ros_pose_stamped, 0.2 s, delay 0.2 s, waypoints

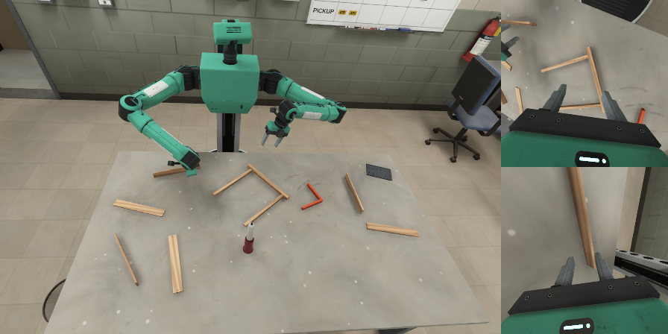R 495 -214 77, -55 -15 -82, -79 -22 57, 40. L 481 203 248, 7 -30 -95, -20 93 -31, 70. Base. Camera 1468 -22 1127, -68 10 -73, 6 100 8
right_pose: {position: {x: 0.4948, y: -0.2139, z: 0.0765}, orientation: {x: 0.759, y: -0.579, z: -0.181, w: 0.237}}
right_gripper: {position: 0.0400}
left_pose: {position: {x: 0.4814, y: 0.2035, z: 0.2478}, orientation: {x: -0.107, y: 0.982, z: -0.156, w: 0.019}}
left_gripper: {position: 0.0700}
base: {forward: 0.0000, left: 0.0000, turn_left: 0.000}

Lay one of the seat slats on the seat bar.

right_pose: {position: {x: 0.4952, y: -0.2173, z: 0.0676}, orientation: {x: 0.764, y: -0.570, z: -0.176, w: 0.245}}
left_pose: {position: {x: 0.4820, y: 0.2038, z: 0.2479}, orientation: {x: -0.107, y: 0.982, z: -0.156, w: 0.018}}
